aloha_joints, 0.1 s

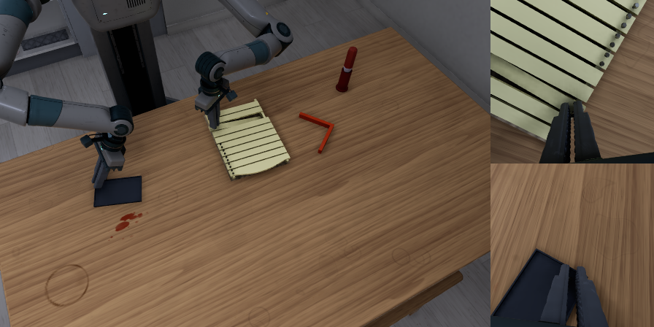R joints 88 32 -117 107 -108 93 -13, 552 -288 32, 2 -50 -87, -100 -4 0, 11. L joints 53 31 -62 116 -116 109 103, 514 140 55, 0 0 -100, 51 -86 -1, 6. Torso joints 683. Base. Camera 1363 -197 1133, -50 27 -82, 46 89 2
[0.929, 0.549, -1.076, 2.022, -2.024, 1.895, 1.793, 0.05, 1.544, 0.564, -2.050, 1.871, -1.883, 1.618, -0.227, 0.08, 0.683, 0.000, 0.000, 0.000]

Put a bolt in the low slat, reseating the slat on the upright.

[0.929, 0.551, -1.076, 2.016, -2.027, 1.890, 1.787, 0.03, 1.544, 0.564, -2.050, 1.871, -1.883, 1.618, -0.227, 0.08, 0.683, 0.000, 0.000, 0.000]
